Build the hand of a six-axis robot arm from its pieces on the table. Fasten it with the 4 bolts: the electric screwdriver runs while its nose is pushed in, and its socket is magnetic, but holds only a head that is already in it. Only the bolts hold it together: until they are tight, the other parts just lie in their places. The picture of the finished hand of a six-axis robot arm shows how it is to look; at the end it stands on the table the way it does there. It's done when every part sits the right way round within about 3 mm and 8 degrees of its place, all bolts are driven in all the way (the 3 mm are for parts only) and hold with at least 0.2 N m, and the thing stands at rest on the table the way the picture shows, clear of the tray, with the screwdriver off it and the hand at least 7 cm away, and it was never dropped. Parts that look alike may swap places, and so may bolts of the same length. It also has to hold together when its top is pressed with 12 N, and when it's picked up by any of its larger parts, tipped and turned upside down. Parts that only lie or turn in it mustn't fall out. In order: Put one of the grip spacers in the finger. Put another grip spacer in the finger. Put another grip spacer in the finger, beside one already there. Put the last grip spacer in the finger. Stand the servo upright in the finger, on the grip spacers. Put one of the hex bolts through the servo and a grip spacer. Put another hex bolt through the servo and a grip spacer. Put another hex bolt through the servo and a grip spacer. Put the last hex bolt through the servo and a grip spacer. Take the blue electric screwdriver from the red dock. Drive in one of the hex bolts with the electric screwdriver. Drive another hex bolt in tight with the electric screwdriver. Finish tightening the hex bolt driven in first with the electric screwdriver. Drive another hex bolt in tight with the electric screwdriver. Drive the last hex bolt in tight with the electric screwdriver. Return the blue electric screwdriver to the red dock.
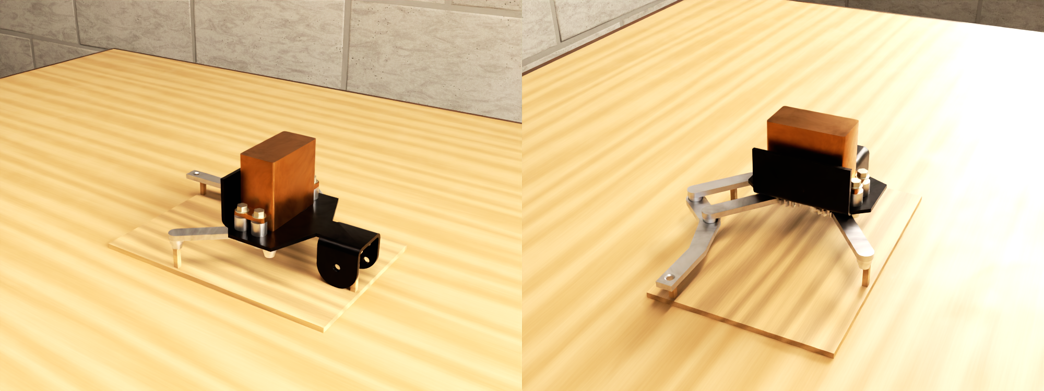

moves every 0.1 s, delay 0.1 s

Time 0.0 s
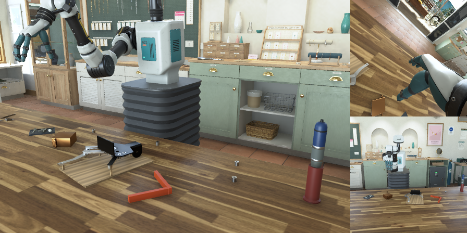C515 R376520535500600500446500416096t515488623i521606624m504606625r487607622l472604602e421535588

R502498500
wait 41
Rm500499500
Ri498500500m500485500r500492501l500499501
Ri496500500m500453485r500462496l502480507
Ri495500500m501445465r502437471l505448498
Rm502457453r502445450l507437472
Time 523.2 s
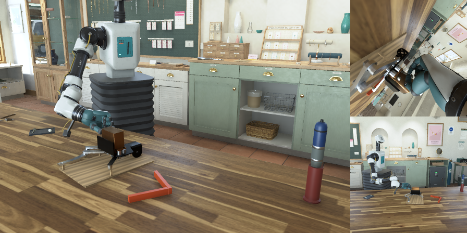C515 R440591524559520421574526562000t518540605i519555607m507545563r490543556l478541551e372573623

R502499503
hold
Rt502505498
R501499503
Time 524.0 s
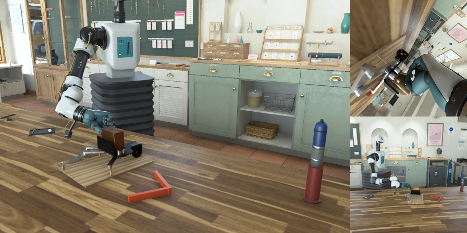C515 R441591525559519422575524562000t518539606i519555607m507545563r490543556l478541551e372573623

R499498499504500496500
R499498499503500496500
R499498500502500497500
hold
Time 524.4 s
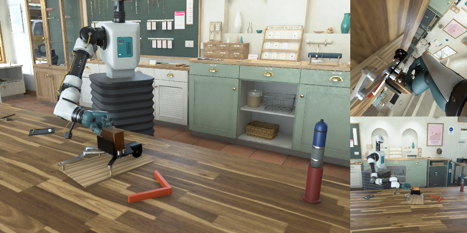C515 R440591524560521423576517563000t519540606i519555607m507545563r490543556l478541551e371572621

hold
R500498501
hold
hold
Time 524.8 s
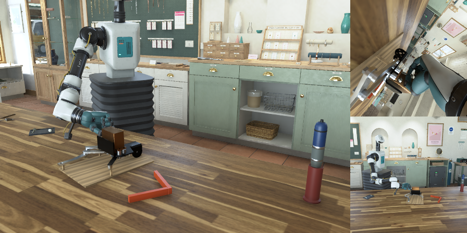C515 R440591524560520423576516563000t519540606i519555607m507545563r490543556l478541551e371572621

hold
hold
Rt500504498
R500498500501500499500
R499498499502500498500
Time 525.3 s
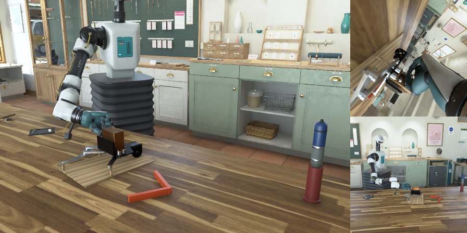C515 R440591524560521423576515563000t519540606i519555607m507545563r490543556l478541551e371572621

R499498499503500497500
R499498500503500497500
R499499501502500498500
R500500501501500499500
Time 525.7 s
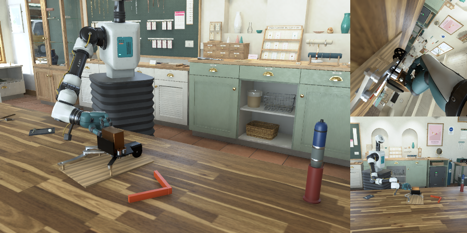C515 R439592523561521424576510564000t519540606i519555607m507545563r490543556l478541551e371571620

hold
R501499501
hold
hold
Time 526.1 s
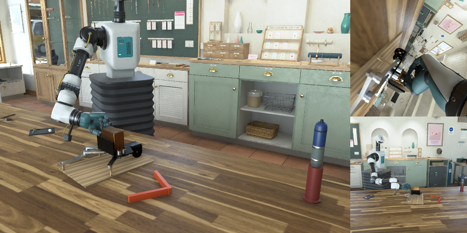C515 R439592523561521424576509564000t519540606i519555607m507545563r490543556l478541551e371571620

hold
R501499502
hold
hold
R500498501
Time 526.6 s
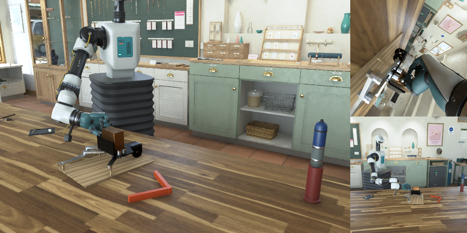C515 R440592523561521424576509564000t519540606i519555607m507545563r490543556l478541551e371571620

hold
hold
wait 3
Rt500503498i500497498
Rt500501500i500499500
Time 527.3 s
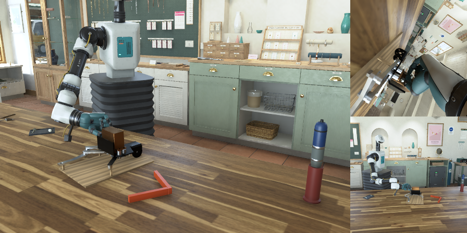C515 R439592523561521424576509564000t519540606i519555607m507545563r490543556l478541551e371571620

Rt500498500i500502500
hold
hold
Rm500500501
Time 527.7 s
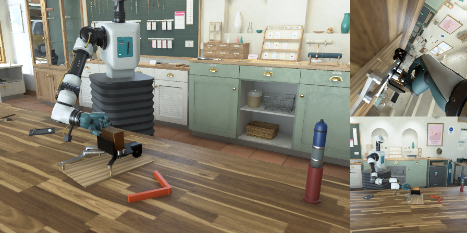C515 R439592523561521424576509564000t519538606i519557607m507545563r490543556l478541551e371571620

Rt500498500i500502500
hold
R501497502t500498500
hold
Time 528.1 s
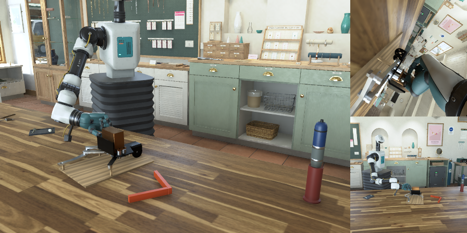C515 R439592523561521424576509564000t519537606i519559607m507545564r490543556l478541551e371571620

R500498502t500497500i500502500m500499502r500499502l500499501
Rt499497500i499503500m500499505r500498504l501497503
R499498503t499497501m500500506r500498507l501498505
R497497505t499498501m499500506
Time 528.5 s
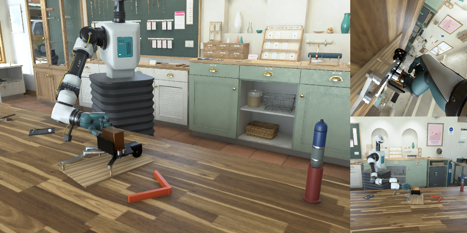C515 R439592523561521424576509564004t518534606i518561607m507544567r490542559l478539553e370571620

R495496507m499500505l500500502
R493494508m500499504r500500502l500500502
R492491509r500500502
R492485510
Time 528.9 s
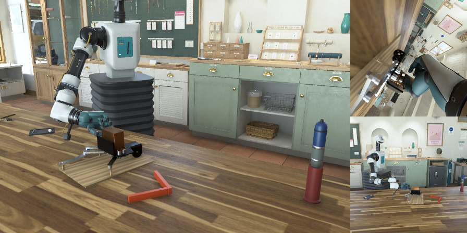C515 R437591526561521424577509564005t518533607i518562608m506544573r490541564l479539557e366572623

R494479510m500500501l500500502
R495474509r500499501
R496472508
R497474508
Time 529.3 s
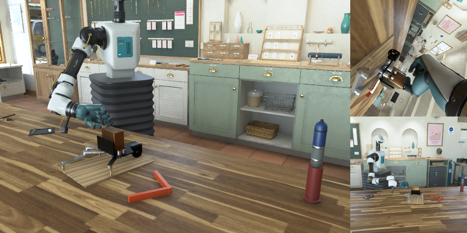C515 R434582529561522424577509564005t518532607i518562608m507543574r490540566l478539559e359570624

R498480506
R499486504
R500492501
hold
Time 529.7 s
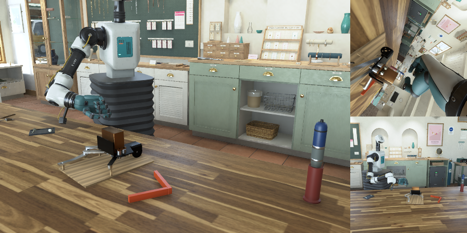C515 R433576531561522424576509564005t518532607i518562608m507543574r490540566l478539559e356569624

hold
R500498502
hold
hold
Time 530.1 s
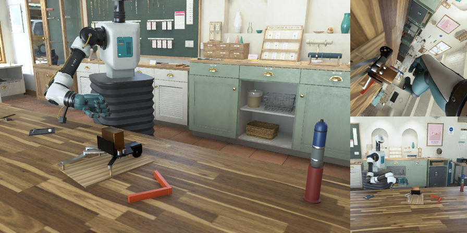C515 R433575531561521424576509564005t518532607i518562608m507543574r490540566l478539559e356569624

R501498501
hold
hold
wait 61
R500498502501502500500
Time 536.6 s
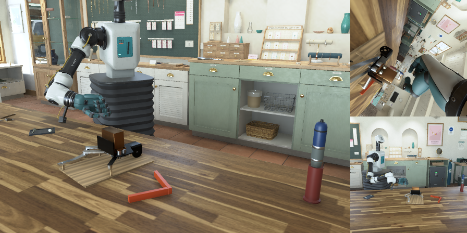C515 R433575531561521424576509564005t518532607i518562608m507543574r490540566l478539559e356569624

R499498502503505500500
R497499502505509500500
R497500503507513499500
R496501504508515499500
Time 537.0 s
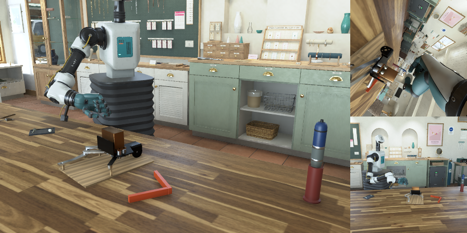C515 R432576531551527419584504554005t518532607i518562608m507543574r490540566l478539559e355571627

R495500504509516500500
R494499503509517500500
R494500503509518499500
R495501503509517499500
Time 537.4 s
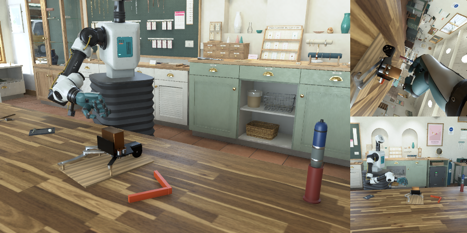C515 R428577531531538413594498533005t518532607i518562608m507543574r490540566l478539559e358576634

R495500503509517499500
R495500503509517499500
R495501503510518500500
R496500503510518500500
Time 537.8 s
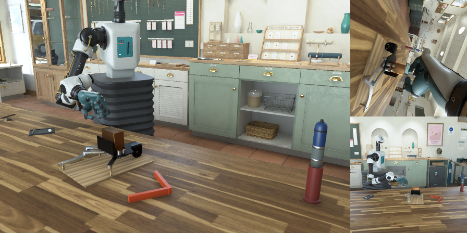C515 R425579532510550414599494508005t518532607i518562608m507543574r490540566l478539559e366580638

R496500502509518500500
R495500501509517500500
R495500500509517500500
R495500501509517500500
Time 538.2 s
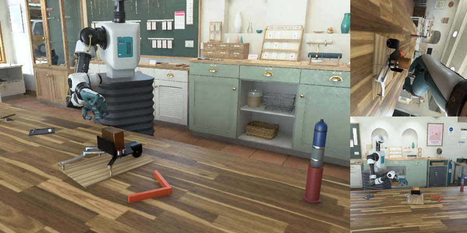C515 R422580533490561422598494483005t518532607i518562608m507543574r490540566l478539559e377583639

R495502502510517499500
R495501502510517499500
R496501501510518500500
R496501501509518500500
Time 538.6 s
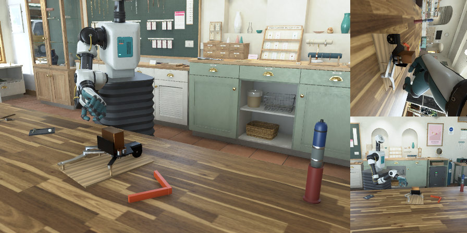C515 R419582533473572437591497458005t518532607i518562608m507543574r490540566l478539559e388583638

R496500501509517500500
R494500501509517499500
R493500500508517498500
R492501500506517497500
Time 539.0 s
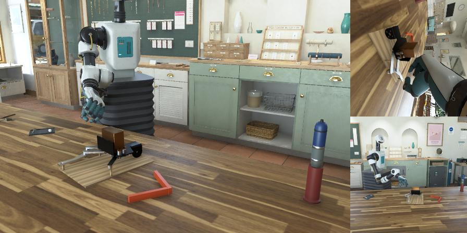C515 R416583534461580455577502437005t518532607i518562608m507543574r490540566l478539559e396581634

R493500501504517494500
R493500501502516492500
R493501501501517491500
R492502502500517491500
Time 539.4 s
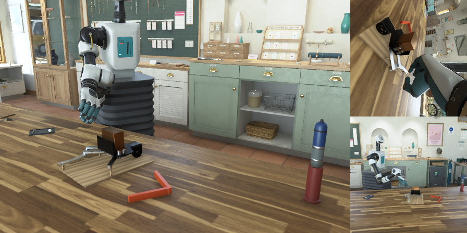C515 R413584534460586468559498420005t518532607i518562608m507543574r490540566l478539559e397580633

R493502503500517491500
R492501503500517491500
R492501502500517491500
R492502502500516491500
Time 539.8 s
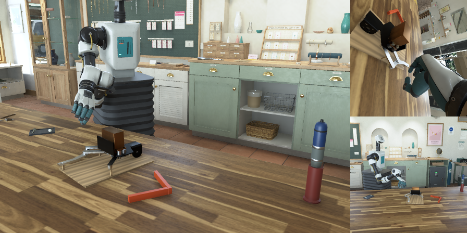C515 R409586535466591478537492407005t518532607i518562608m507543574r490540566l478539559e395581633

R492502502500517491500
R492502502500517491500
R493502502500517490500
R492502502501517491500
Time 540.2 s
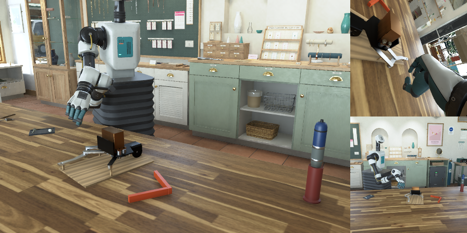C515 R406588536474596486512488401005t518532607i518562608m507543574r490540566l478539559e394581633

R492501502501517491500
R492500501500517491500
R491500501500517491500
R491501501500516491500
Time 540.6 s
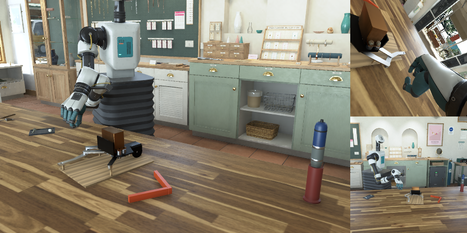C515 R403589536485598492485489402005t518532607i518562608m507543574r490540566l478539559e392580631

R491501501500517490500
R491502502500517490500
R492501503500517491500
R493502504500516491500
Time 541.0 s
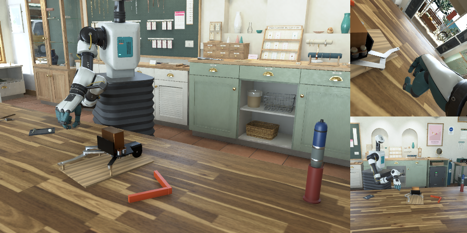C515 R399590536497600494460494408005t518532607i518562608m507543574r490540566l478539559e389580630

R493501503500515492500
R493500502501513493500
R496499502500509495500
R498499502500506497500
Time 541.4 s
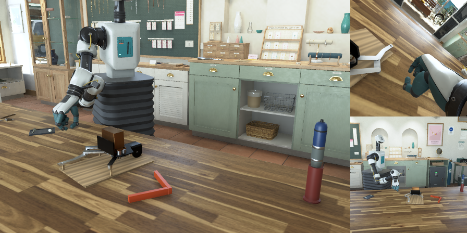C515 R397591537507600494444499417005t518532607i518562608m507543574r490540566l478539559e386579629

hold
R500498501
hold
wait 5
B500501497
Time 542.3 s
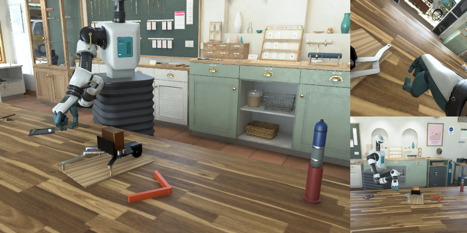C515 R397592537507600494442500419005t518532607i518562608m507543574r490540566l478539559e386579629

B499505488
B499509477
B499514465
B498518454
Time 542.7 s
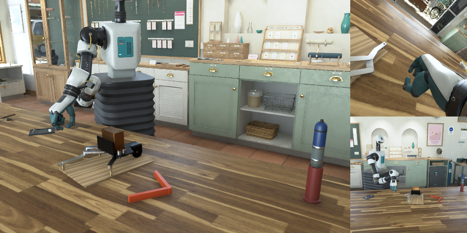C515 R390592541507600494437500422005t518532607i518562608m507543574r490540566l478539559e385579634

B498522444
B498525436
B498528430
B498531424
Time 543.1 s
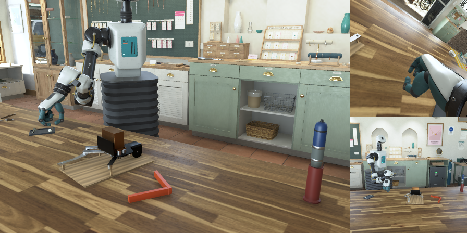C515 R371592555506600492424500435005t518532607i518562608m507543574r490540566l478539559e383579647

B498532420
B498532419
B498531420
B498530422
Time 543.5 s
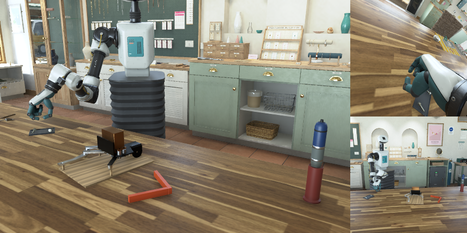C515 R351591577504600491411500455005t518532607i518562608m507543574r490540566l478539559e384579664

B498529427
B498527434
B498524440
B498519450
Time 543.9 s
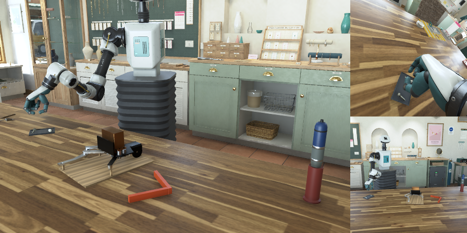C515 R339591600502600491404500473005t518532607i518562608m507543574r490540566l478539559e388579678

B498515461
B499511472
B499507483
hold
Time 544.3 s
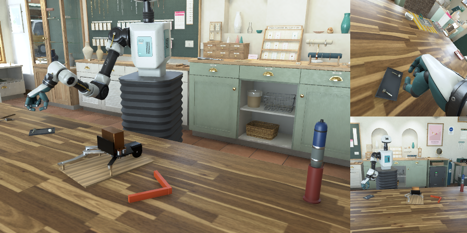C515 R335591611501600490402500482005t518532607i518562608m507543574r490540566l478539559e391579684

hold
hold
hold
hold
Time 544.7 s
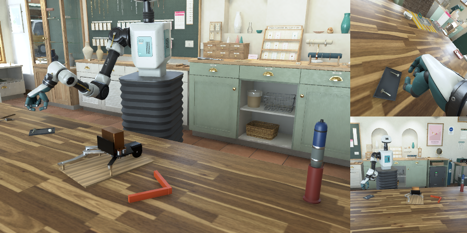C515 R335592611501600491402500482005t518532607i518562608m507543574r490540566l478539559e391579684

hold
hold
hold
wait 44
R499504500
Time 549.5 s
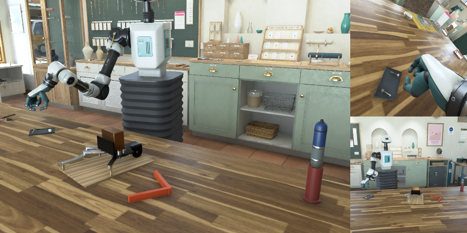C515 R335592611501600491402500482005t518532607i518562608m507543574r490540566l478539559e391579684

R495513499
R491523497
R489530496
R491530496500501500500
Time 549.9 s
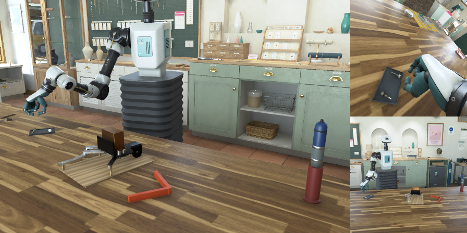C515 R331601609501600491402500482005t518532607i518562608m507543574r490540566l478539559e391579686

R495527497
R499520498
R501516499
R501510499
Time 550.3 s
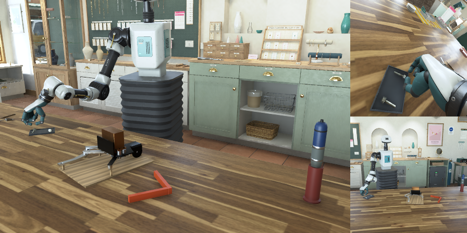C515 R329611608502600491401500483005t518532607i518562608m507543574r490540566l478539559e392580686

hold
hold
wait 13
R502500501
R502503501499500500500
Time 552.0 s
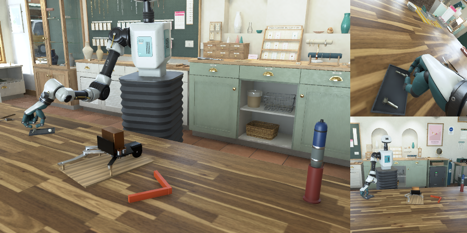C515 R329612608501600491401500483005t518532607i518562608m507543574r490540566l478539559e392580686

R502505500
R502504500499502500500
R504502500500505500500
R506500501500509500500
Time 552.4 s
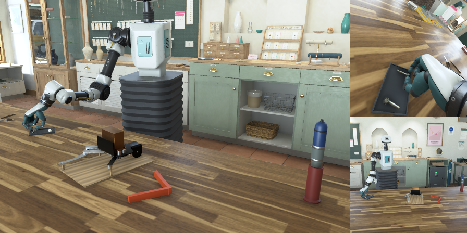C515 R330615608501599490401500485005t518532607i518562608m507543574r490540566l478539559e393581686

R507499501500512500500
R506499500500513501500
R506498499500514501500
R506498499500514500500
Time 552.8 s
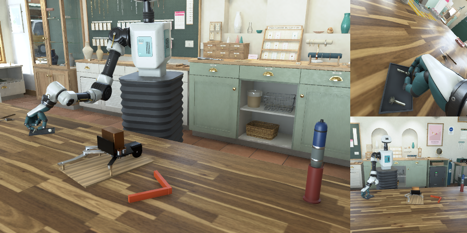C515 R332615608499599490400499502005t518532607i518562608m507543574r490540566l478539559e397580682

R505498499500513500500
R505499500500513500500
R505499500500513500500
R505499499500513500500
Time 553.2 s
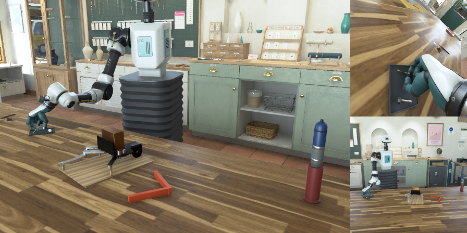C515 R334615607497599490402499522005t518532607i518562608m507543574r490540566l478539559e399578677

R505499499500513500500
R505499499500513500500
R504499499500511500500
R501499498501507500500
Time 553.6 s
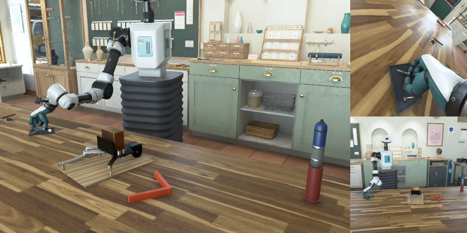C515 R335616607495599490408500540005t518532607i518562608m507543574r490540566l478539559e400576671

R498498497i500499500
R496498497500501500500
R497498497
R499498498
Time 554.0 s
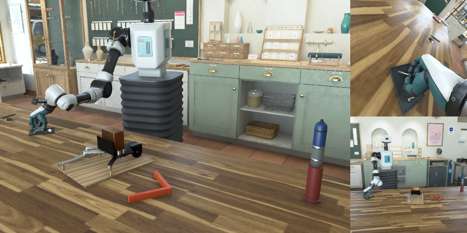C515 R334616606495599491410499544005t518532607i518561608m507543574r490540566l478539559e399574669

hold
hold
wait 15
R501498500500498500500
R501498500500494500500
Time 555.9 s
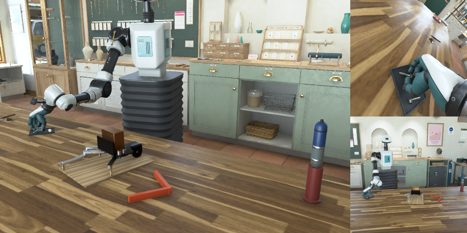C515 R334616605495599491410500543005t518532607i518561608m507543574r490540566l478539559e399574669

R501498500500491500500
R501498499500489500500
R501498498500489500500
R501499500500492500500
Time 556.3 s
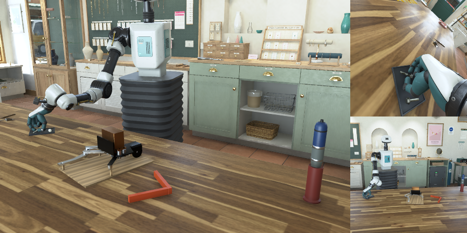C515 R334616604497600491404500529005t518532607i518561608m507543574r490540566l478539559e399576672

R501500501499496500500
R501501501499498501500
R501501501
R501498501500500500500
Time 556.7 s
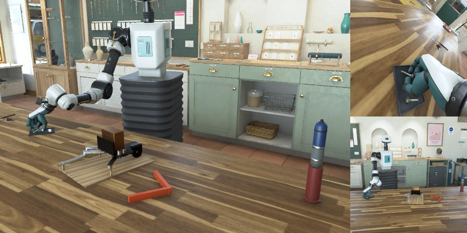C515 R334616604497599490403499525005t518533606i518561608m507543574r490540566l478539559e399577673

hold
hold
R501498500
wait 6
Rt500504500i501495500
hold
